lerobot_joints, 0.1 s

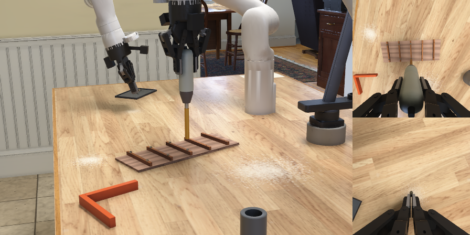R joints -50 56 -54 90 39 77 147, 443 -479 84, -31 11 -94, 33 95 0, 2. L joints 29 24 -21 91 9 66 17, 382 16 235, 0 0 -100, -94 -35 0, 36. Camera 678 1230 450, -21 -94 -27, -97 22 -3
{"right_j1.pos": -50.1, "right_j2.pos": 56.3, "right_j3.pos": -54.0, "right_j4.pos": 89.8, "right_j5.pos": 38.7, "right_j6.pos": 76.7, "right_j7.pos": 147.5, "right_grip.pos": 2, "left_j1.pos": 29.5, "left_j2.pos": 24.5, "left_j3.pos": -21.3, "left_j4.pos": 91.1, "left_j5.pos": 9.5, "left_j6.pos": 66.0, "left_j7.pos": 16.9, "left_grip.pos": 42}

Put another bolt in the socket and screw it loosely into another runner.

{"right_j1.pos": -42.8, "right_j2.pos": 61.1, "right_j3.pos": -52.4, "right_j4.pos": 82.9, "right_j5.pos": 33.4, "right_j6.pos": 85.6, "right_j7.pos": 145.5, "right_grip.pos": 1, "left_j1.pos": 29.8, "left_j2.pos": 24.4, "left_j3.pos": -21.0, "left_j4.pos": 90.8, "left_j5.pos": 9.3, "left_j6.pos": 66.3, "left_j7.pos": 15.5, "left_grip.pos": 30}
